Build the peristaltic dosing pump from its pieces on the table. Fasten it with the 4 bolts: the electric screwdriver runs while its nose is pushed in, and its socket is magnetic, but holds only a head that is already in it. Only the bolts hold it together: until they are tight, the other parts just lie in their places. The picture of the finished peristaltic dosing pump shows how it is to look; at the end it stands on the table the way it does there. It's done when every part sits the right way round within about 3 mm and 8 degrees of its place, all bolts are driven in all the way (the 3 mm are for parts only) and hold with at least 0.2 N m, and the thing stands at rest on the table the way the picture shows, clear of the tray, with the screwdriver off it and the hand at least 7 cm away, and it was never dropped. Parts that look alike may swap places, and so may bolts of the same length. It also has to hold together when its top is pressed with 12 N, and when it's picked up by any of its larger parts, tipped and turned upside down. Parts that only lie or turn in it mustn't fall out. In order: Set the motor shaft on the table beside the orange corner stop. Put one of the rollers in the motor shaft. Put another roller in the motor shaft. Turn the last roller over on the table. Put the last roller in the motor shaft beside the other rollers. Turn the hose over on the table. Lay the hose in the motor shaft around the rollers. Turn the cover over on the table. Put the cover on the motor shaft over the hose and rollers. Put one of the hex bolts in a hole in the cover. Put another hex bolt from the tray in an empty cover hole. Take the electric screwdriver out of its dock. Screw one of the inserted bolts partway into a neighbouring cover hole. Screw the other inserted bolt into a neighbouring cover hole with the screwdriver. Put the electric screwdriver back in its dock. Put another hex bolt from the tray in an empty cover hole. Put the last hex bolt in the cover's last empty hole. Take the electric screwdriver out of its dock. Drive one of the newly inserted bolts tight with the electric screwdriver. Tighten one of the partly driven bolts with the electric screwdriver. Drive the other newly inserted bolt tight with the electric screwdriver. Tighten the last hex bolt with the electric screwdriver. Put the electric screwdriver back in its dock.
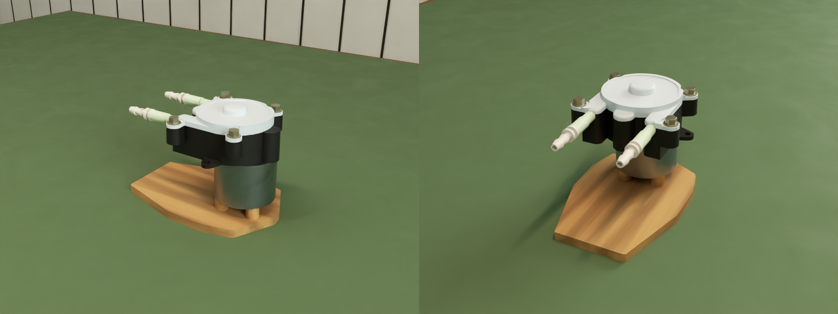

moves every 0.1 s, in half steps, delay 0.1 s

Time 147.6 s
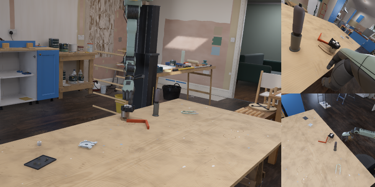C513 R490636785508600498483499401020t519529648i520583650m508552589r487548579e480577901

B510500500
B515500500
B519500500
B523500500
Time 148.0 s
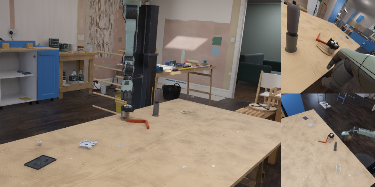C513 R486636781508600498483499401020t519529648i520583650m508552589r487548579e478577898

B527500500
B531500500
B536500500
B540500500
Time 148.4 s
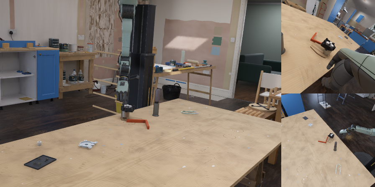C513 R479636771508600498483499401020t519529648i520583650m508552589r487548579e470577889

B543500500
B546500500
B550500500
B553500500
